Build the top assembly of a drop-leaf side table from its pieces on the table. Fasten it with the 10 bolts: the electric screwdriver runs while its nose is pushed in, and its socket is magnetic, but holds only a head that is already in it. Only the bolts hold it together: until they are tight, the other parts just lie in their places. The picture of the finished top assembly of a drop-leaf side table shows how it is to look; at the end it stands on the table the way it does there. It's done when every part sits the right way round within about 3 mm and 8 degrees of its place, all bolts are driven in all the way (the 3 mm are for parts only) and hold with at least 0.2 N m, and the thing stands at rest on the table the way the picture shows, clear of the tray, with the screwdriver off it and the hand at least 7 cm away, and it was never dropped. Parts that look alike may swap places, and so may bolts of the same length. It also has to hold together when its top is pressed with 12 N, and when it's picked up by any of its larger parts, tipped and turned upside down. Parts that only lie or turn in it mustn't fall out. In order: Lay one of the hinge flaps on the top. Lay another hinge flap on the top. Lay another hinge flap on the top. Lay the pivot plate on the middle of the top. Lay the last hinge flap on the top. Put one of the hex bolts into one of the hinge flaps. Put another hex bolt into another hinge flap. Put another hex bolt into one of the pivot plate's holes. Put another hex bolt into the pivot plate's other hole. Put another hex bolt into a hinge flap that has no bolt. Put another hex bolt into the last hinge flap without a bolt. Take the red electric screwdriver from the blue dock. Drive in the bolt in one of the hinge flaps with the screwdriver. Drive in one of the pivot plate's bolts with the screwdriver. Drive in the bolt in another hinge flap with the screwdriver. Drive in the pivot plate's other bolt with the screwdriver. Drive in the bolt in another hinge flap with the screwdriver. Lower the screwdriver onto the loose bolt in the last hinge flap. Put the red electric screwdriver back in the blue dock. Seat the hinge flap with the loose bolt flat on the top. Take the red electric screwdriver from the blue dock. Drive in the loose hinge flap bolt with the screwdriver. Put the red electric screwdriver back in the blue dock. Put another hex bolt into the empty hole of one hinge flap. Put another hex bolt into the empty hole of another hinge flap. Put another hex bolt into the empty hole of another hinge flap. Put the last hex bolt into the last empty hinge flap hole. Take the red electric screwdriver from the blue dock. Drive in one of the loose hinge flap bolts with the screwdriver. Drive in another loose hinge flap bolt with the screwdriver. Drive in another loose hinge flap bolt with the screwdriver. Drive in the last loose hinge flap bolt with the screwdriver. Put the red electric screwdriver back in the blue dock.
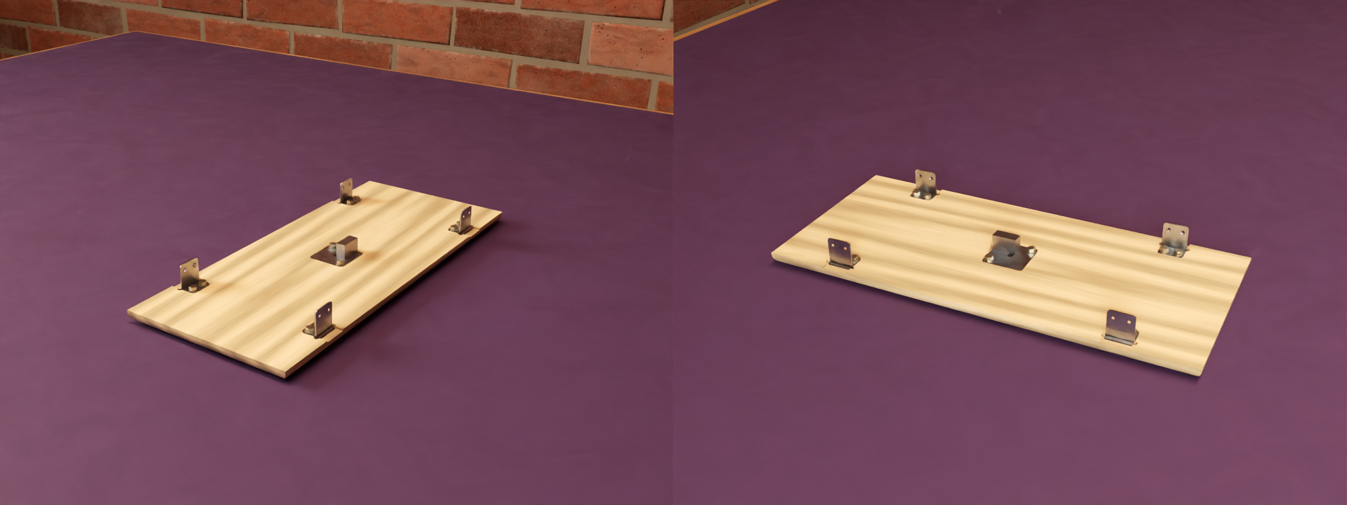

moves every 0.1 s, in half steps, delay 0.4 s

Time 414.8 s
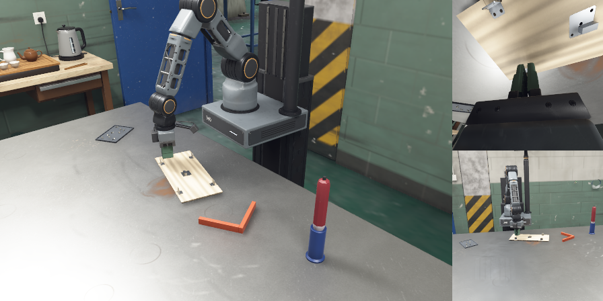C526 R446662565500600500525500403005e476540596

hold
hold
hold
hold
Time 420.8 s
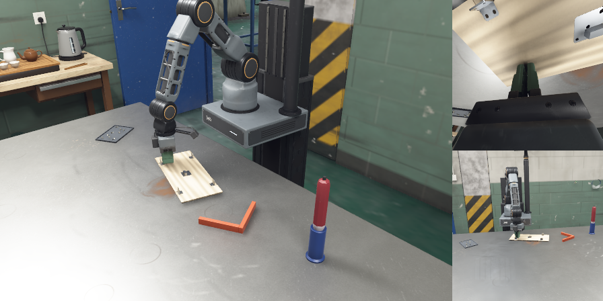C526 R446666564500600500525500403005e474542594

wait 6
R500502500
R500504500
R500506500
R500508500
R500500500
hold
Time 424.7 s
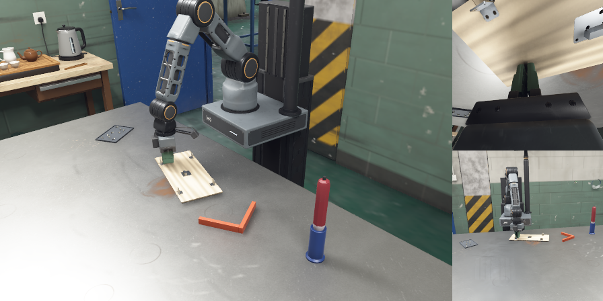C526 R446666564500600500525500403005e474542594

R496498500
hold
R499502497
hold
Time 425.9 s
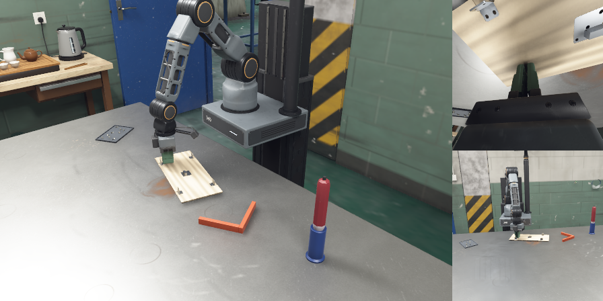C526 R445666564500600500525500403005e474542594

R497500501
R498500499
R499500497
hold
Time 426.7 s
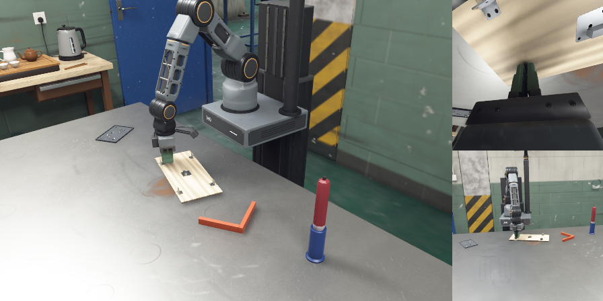C526 R445666565500600500525500403005e474542594

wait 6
R500502500
hold
R500504500
R502506501
R502506501
R503506499
R503506499
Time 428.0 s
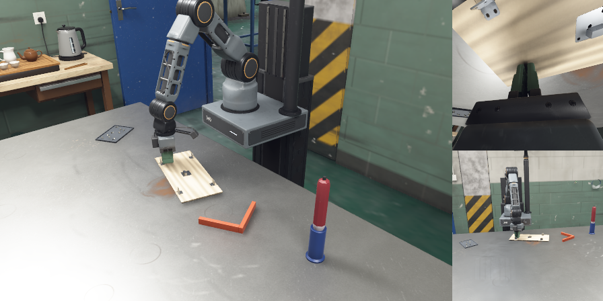C526 R445666564500600500525500403005e474542594

R500500500500500500500
hold
R501500498
hold
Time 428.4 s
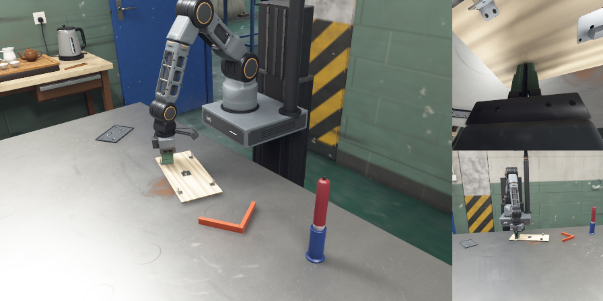C526 R445667565499600500525500403005e473543594

hold
hold
hold
hold
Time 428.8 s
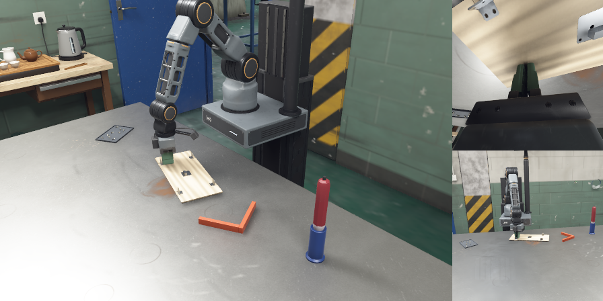C526 R445667564499600500524500403005e474543594

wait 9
R503500499501500498500
hold
hold
hold
hold
R502500501
hold
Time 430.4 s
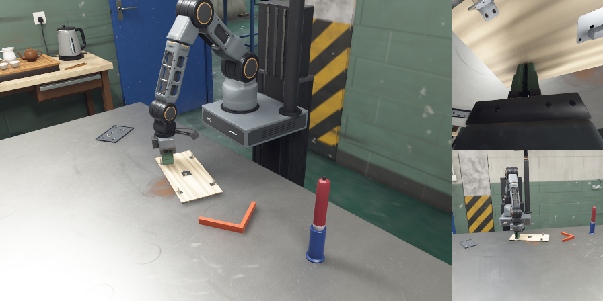C526 R445667565500600500524500403005e474543593

R501500503
hold
R499500502
hold
R500500500
R501500498
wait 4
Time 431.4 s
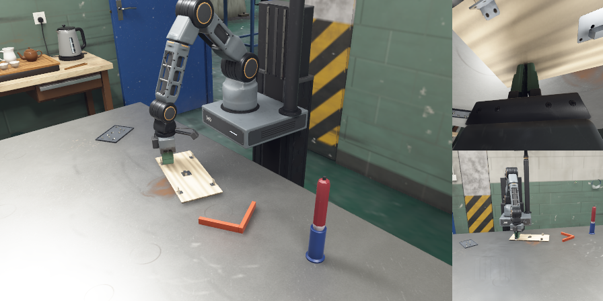C526 R445667565500600500524500403005e474543594

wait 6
R500498500500500500514
R502498501500500500505
hold
hold
hold
R500490500
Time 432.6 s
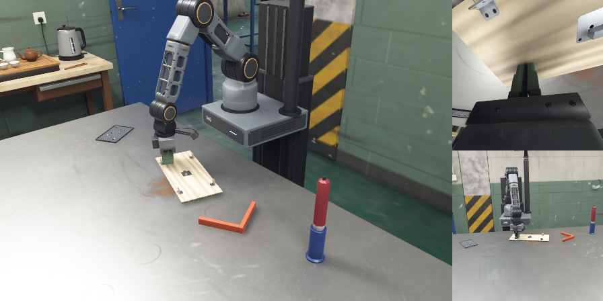C526 R445667565500600500524500403005e474543594

R500478500
R501472498
R499472497
R501482498
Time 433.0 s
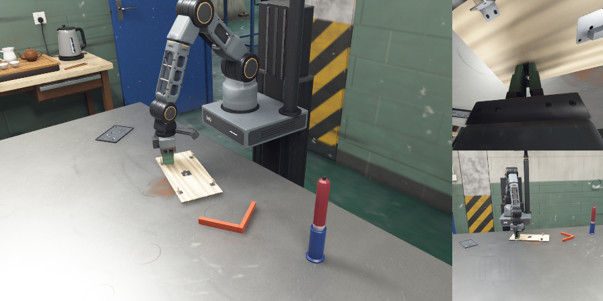C526 R446666565500600500524500403010e474542594

R500492500
hold
hold
hold
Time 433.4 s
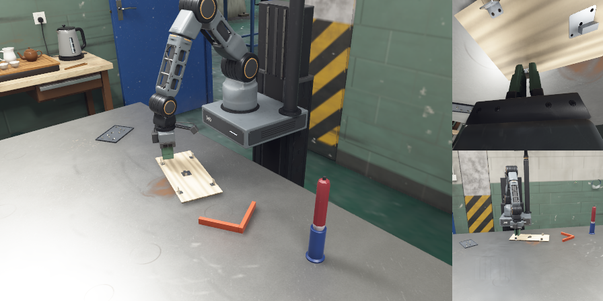C526 R446661564500600500524500403010e476539596

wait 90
R500498500
R500490500
R492482505
R473478519499496497500
R449480535500492496500
R430490552502490492500
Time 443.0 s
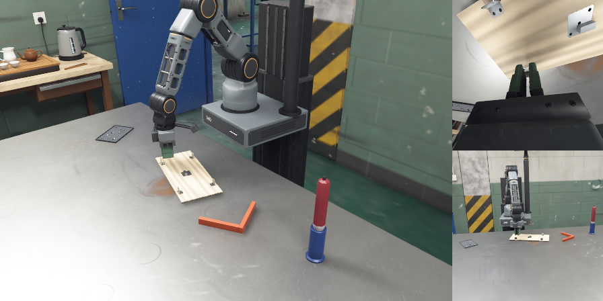C526 R446660564500600500524500403010e477539597

R419500559502488492500
R419508559502488492500
R420510557504488493500
R418514561504488493500
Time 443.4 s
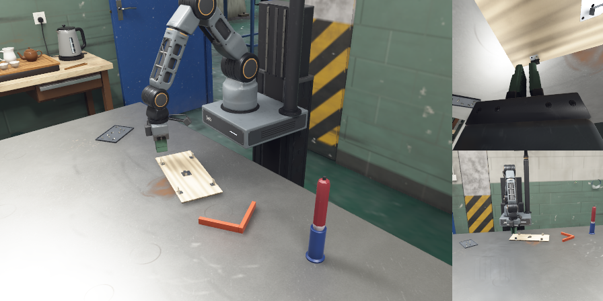C526 R436656571503600501529500404010e473538602

R416516564504488493500
R419512566505488491500
R423506564504488493500
R421506563506488494500
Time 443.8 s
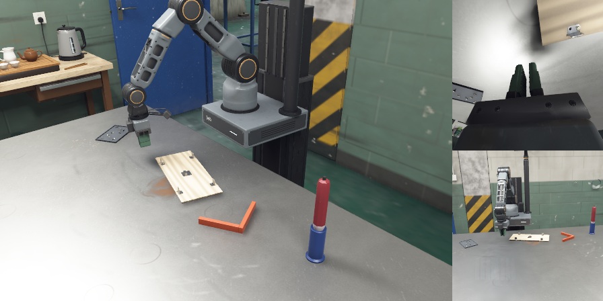C526 R418658584509600503538499407010e462544607

R420508562506488494500
R422508558504488493500
R426508559504488493500
R430506556506488494500
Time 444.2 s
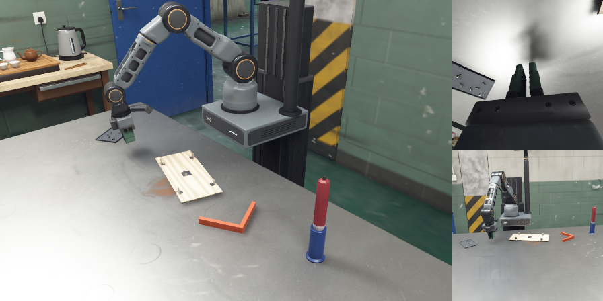C526 R401660598515599507546500411010e452552613

R437506549505490496500
R453506537504494498500
R472504523503496499500
R488502509
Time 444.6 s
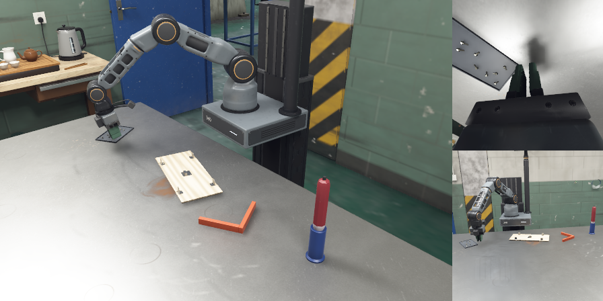C526 R387662609519598511553499415010e445561618

hold
R501500498500500500500
hold
hold
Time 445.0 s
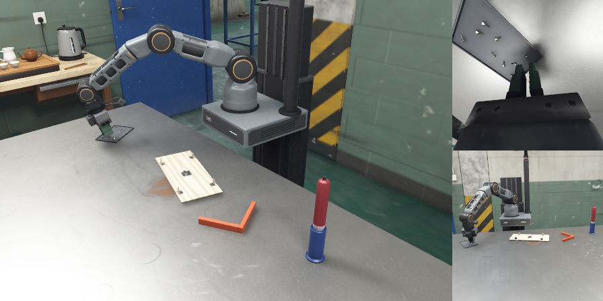C526 R378663616521597514557500418010e439570621

R500500500
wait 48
R502500501
R511502509501500498500
R521504515
R532512524501502498500
R538518527502502497500
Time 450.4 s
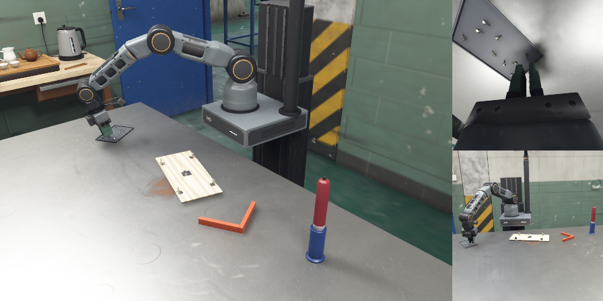C526 R378663616521597514557500418010e439570621

R527522518502502497500
R510522506
R503518499
R499508497
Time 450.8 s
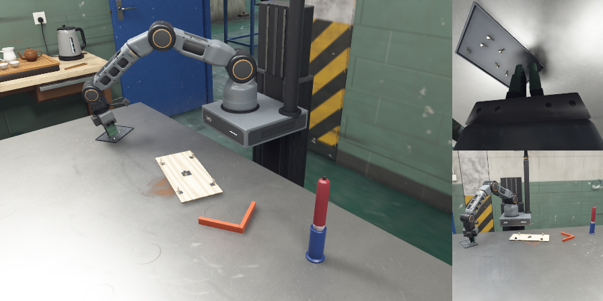C526 R384665621523596515556500417010e440567623

hold
R500502500
hold
hold
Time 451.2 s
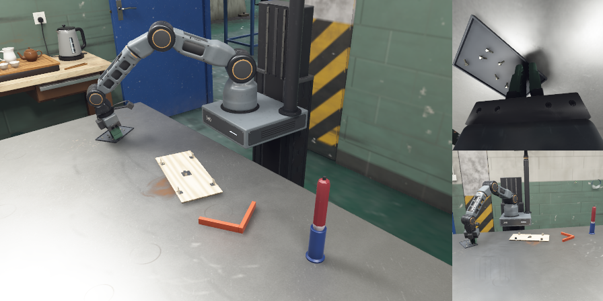C526 R386669621523596515556500417010e440568623

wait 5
R500498500500500500497
hold
R500500500
R500500500500500500509
R500500500500500500497
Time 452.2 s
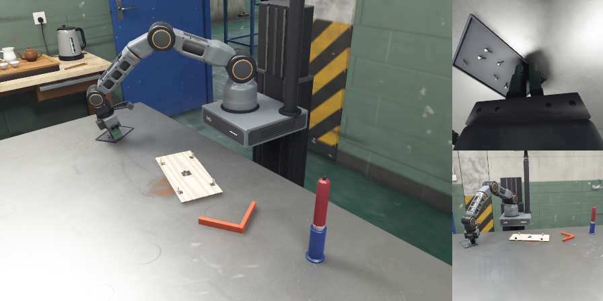C526 R386669621523596515556500417010e440568623

hold
hold
hold
hold
